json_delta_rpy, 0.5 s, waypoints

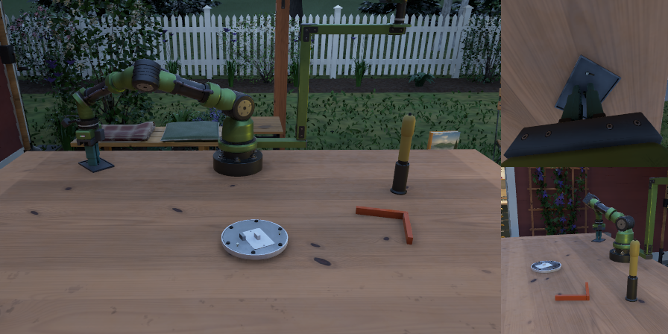R -20 -499 16, 0 0 -100, -99 11 1, 13. Camera 1311 31 539, -92 1 -38, 1 100 0

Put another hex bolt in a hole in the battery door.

{"arm": {"position": {"x": 0.0, "y": -7.0, "z": 0.0}, "rotation": {"roll": -0.1, "pitch": 0.0, "yaw": 0.0}}}
